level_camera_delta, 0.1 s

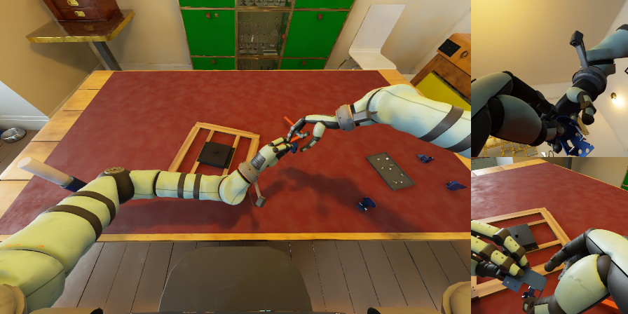R 176 359 282, -51 75 -42, -52 12 85, 23, tips 13 14 104, 12 64 105, 5 36 62. L 148 355 263, 85 17 50, -8 97 -21, 0, tips 13 -36 104, 17 -44 105, 4 -44 105. Base. Head 0 46. Camera 539, 0 84 55, 100 0 0

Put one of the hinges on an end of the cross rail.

R511486509500500500501t500500500i500500500m500500500 Lt502487495i499509496m500504497 B500500500 E499500
